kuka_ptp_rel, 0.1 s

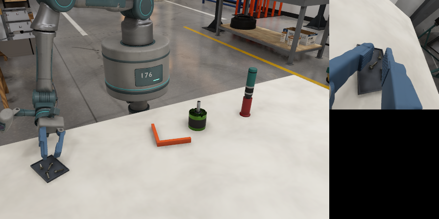R joints 66 73 94 118 62 -7, 476 -516 56, 92 -14 -36, -2 -95 31, 22. Torso joints 255. Base. Camera 1274 -501 635, -77 40 -50, 46 89 1

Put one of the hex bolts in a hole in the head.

PTP_REL {A1 -0.75, A2 -0.27, A3 1.34, A4 3.86, A5 0.07, A6 0.68}
